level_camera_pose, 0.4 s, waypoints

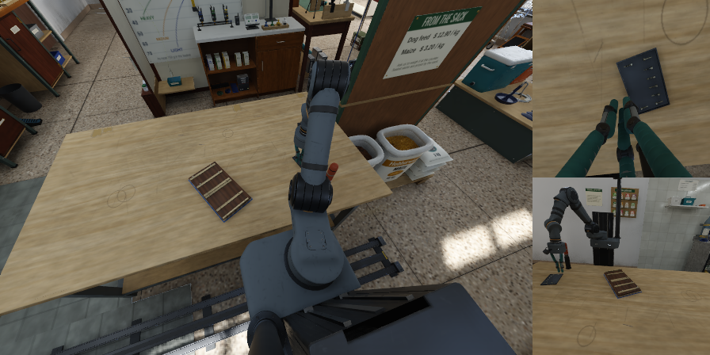R 175 717 594, 0 100 2, 61 -2 79, 12. Base. Camera 788, 0 83 56, 100 0 0
R544679398500600502561498579012 B500500500

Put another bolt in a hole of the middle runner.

R565683401507600503590493544013
